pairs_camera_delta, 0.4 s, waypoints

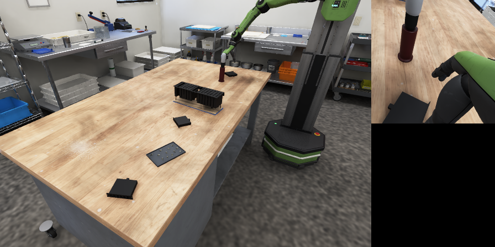R 366 -514 1737, 18 91 39, -90 30 -30, 96, tips 15 -10 123, 24 103 125, 7 105 125, -10 40 66. Base. Camera 606, 0 -84 -54

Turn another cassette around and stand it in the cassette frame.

position x=+15 y=-4 z=+4 rotation rx=-0.5 ry=+0.4 rz=-3.3 thumb thumb_x=+0 thumb_y=-1 thumb_z=+0 index index_x=+0 index_y=+1 index_z=+0 middle middle_x=+0 middle_y=+1 middle_z=+0 ring ring_x=+0 ring_y=+0 ring_z=-1 | base forward=+0 left=+0 turn_left=+0.0
